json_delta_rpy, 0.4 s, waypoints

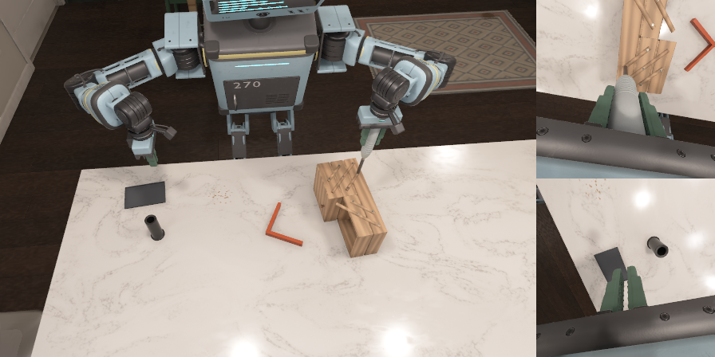R 406 -351 284, 1 0 -100, 100 0 1, 7. L 417 303 321, 0 -5 -100, 0 -100 5, 32. Base. Camera 1159 -60 1166, -60 4 -80, 8 100 -1

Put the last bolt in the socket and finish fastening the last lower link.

{"right": {"position": {"x": 0.1, "y": -0.2, "z": -0.2}, "grip": 0.08}, "left": {"position": {"x": -0.3, "y": -7.9, "z": 0.1}, "rotation": {"roll": 2.4, "pitch": -0.1, "yaw": 0.0}, "grip": 0.01}, "base": {"forward": -0.1, "left": -0.1, "turn_left": 0.0}}
